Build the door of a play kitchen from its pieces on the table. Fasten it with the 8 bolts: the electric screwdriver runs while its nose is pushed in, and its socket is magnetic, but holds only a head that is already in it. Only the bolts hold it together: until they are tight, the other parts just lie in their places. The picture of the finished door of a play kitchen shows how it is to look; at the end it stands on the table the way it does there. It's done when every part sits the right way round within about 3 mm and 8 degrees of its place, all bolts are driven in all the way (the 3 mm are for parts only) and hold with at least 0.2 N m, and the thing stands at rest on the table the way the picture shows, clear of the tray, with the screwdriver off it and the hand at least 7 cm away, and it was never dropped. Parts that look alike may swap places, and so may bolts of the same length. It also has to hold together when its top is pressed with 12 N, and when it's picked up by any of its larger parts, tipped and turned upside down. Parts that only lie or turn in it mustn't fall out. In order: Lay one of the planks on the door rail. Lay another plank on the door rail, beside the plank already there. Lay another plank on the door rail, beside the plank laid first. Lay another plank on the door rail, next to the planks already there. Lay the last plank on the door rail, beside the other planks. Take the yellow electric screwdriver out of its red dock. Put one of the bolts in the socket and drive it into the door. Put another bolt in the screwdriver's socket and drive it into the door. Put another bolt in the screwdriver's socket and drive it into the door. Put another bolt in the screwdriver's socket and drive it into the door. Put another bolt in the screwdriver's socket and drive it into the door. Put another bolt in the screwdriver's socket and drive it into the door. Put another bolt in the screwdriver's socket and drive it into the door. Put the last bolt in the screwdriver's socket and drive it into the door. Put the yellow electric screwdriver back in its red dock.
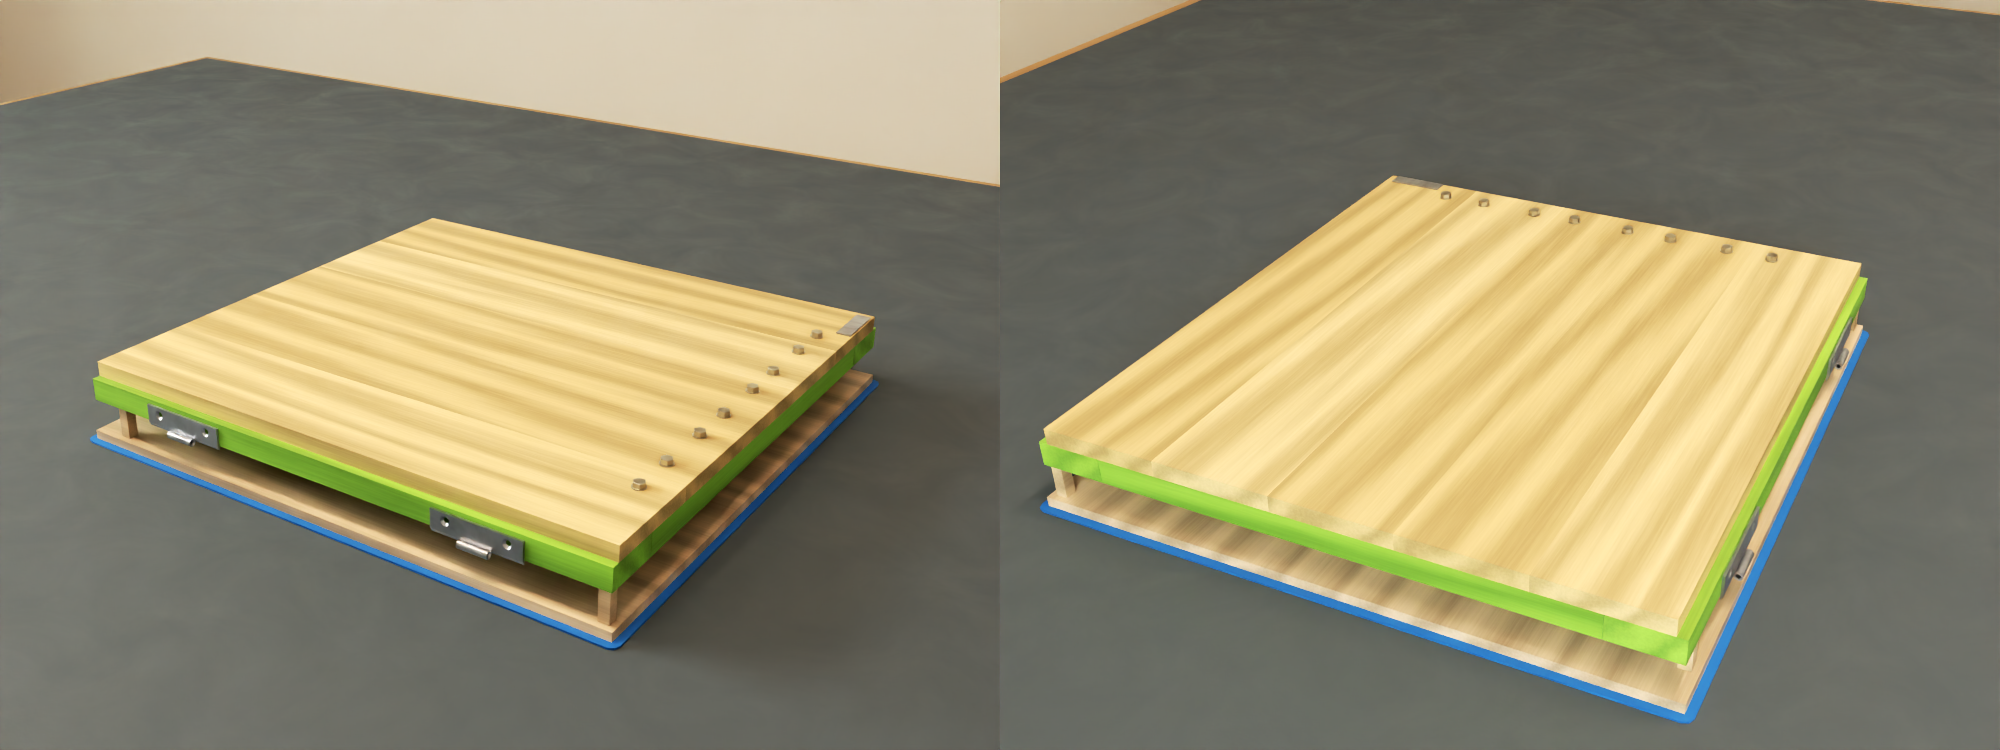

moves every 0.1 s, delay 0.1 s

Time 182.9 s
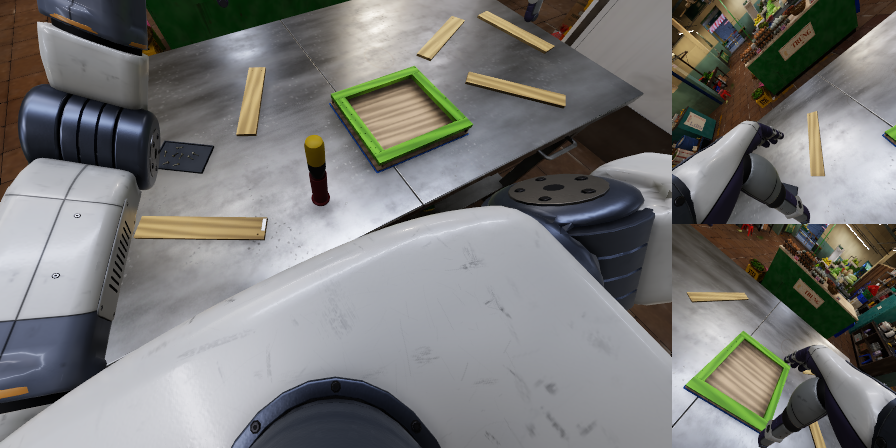C566 R562544364500600500453500588096t515488623i521606624m504606625r487607622l472604602e624518282 L450542370500600500546500411096t515512623i521394624m504394625r487393622l472396602e432551296 E472566

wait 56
E501499
E515490
E542472
E573452
E593439
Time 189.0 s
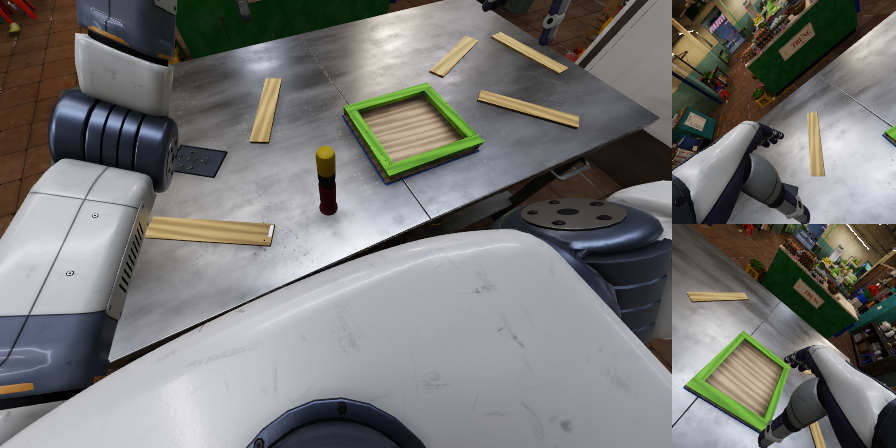C561 R579546353500600500466500594096t515488623i521606624m504606625r487607622l472604602e629520263 L469544373500600500534500406096t515512623i521394624m504394625r487393622l472396602e441552303 E480561

E593439
E570454
hold
hold
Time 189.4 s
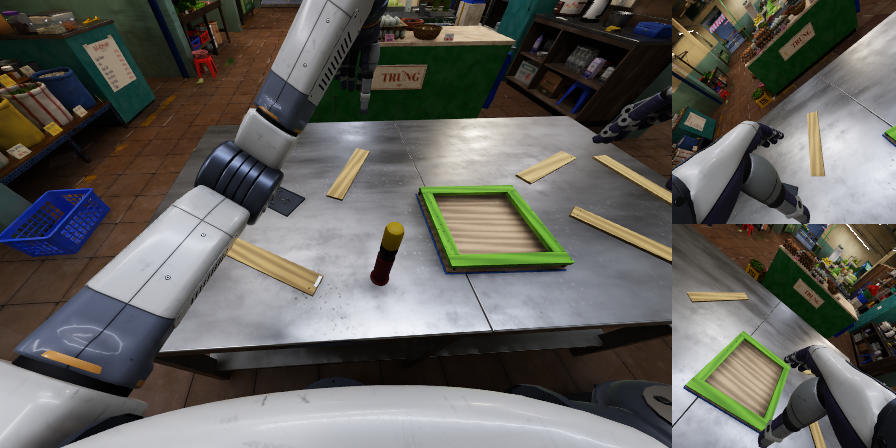C548 R614550317499600500498500600096t515488623i521606624m504606625r487607622l472604602e632524215 L517548372500600500501500400096t515512623i521394624m504394625r487393622l472396602e467556315 E499549

hold
hold
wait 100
R499502500
R497508501499500501500e503506504
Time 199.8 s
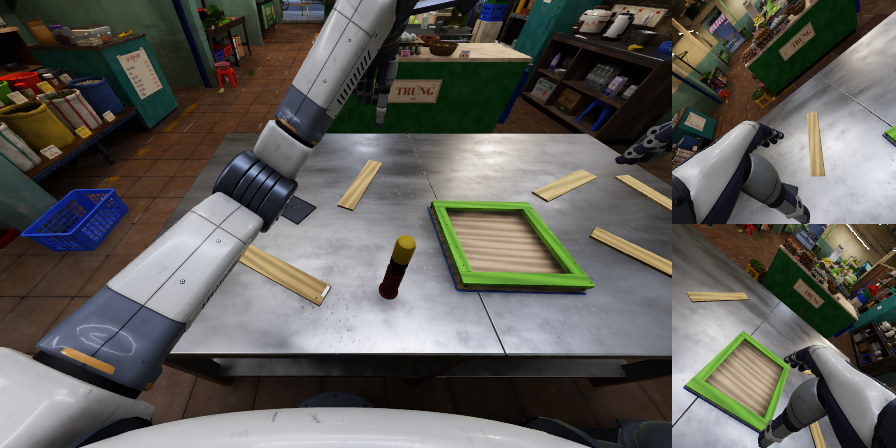C548 R616550314499600500500500600096t515488623i521606624m504606625r487607622l472604602e632524213 L519548372500600500499500400096t515512623i521394624m504394625r487393622l472396602e469557315 E500548

R492519503497501501500e508515510
R485530506496501501500e512524517
R477538509496501501500e514531524
R469541511496501501500e514537531
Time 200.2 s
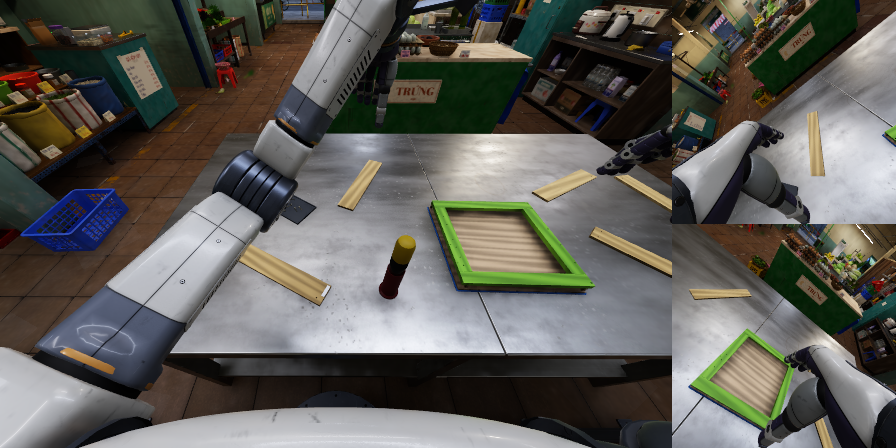C548 R611559316498600496501504600096t515488623i521606624m504606625r487607622l472604602e636533219 L519548372500600500499500400096t515512623i521394624m504394625r487393622l472396602e469557316 E500548

R462540513e512539537
R458534513500500499500
R456527513502499498500
R458519511504499499500e502530538
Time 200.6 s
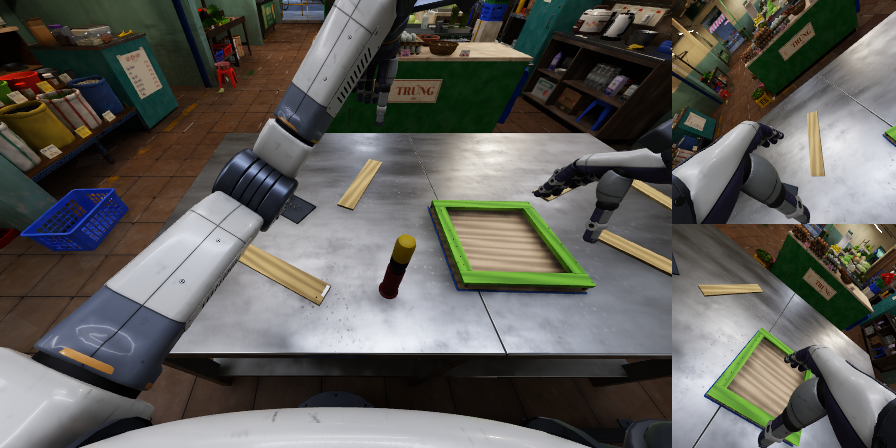C548 R595574321498600494502506600096t515488623i521606624m504606625r487607622l472604602e640548235 L519548372499600500499500400096t515512623i521394624m504394625r487393622l472396602e469556315 E500548

R464512508505499499500e499522532
R474507505504499499500
R485504503502499500500e499507513
R495502501
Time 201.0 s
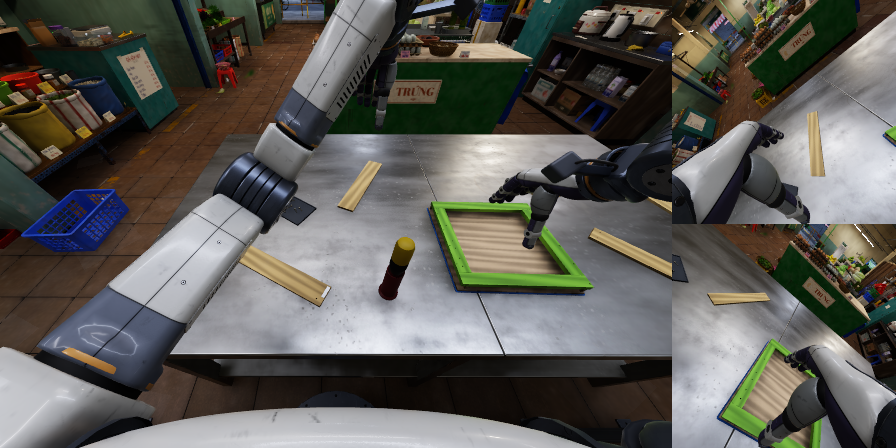C548 R582581324500600499500501600096t515488623i521606624m504606625r487607622l472604602e639557245 L519550372500600500499500400096t515512623i521394624m504394625r487393622l472396602e469558315 E500548

hold
hold
hold
hold
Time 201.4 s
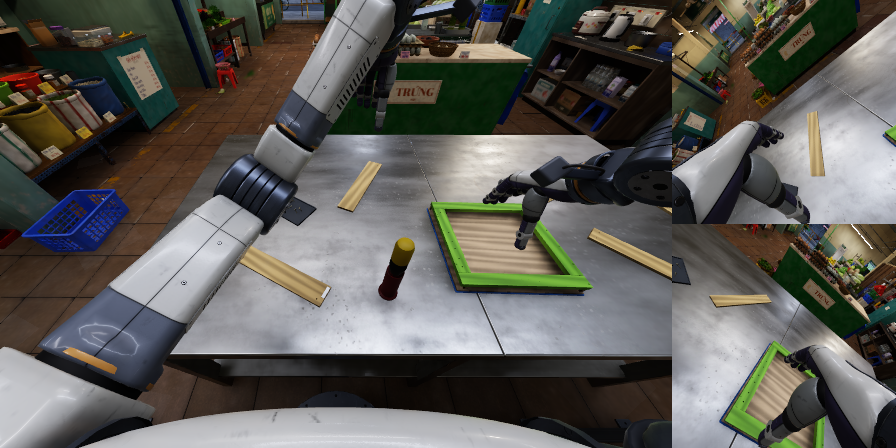C548 R581582325499600500500500600096t515488623i521606624m504606625r487607622l472604602e639557245 L519550372500600500499500400096t515512623i521394624m504394625r487393622l472396602e469558315 E500548

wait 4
R500496500e500496500 L500496500
R500488500e500488500 L500488500
R500480500e500480500 L500480500
R499476500e500475500 L500476499
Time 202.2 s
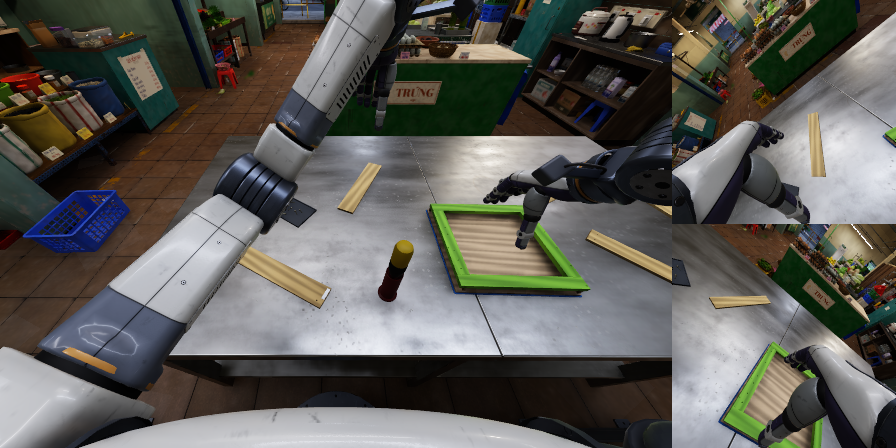C548 R581581324499600500500500600096t515488623i521606624m504606625r487607622l472604602e639557245 L519549372499600500499500400096t515512623i521394624m504394625r487393622l472396602e469558315 E500548

R499477500e500475500 L500477499
R500481500e500480499 L500482500
R500490500 L500490501
hold
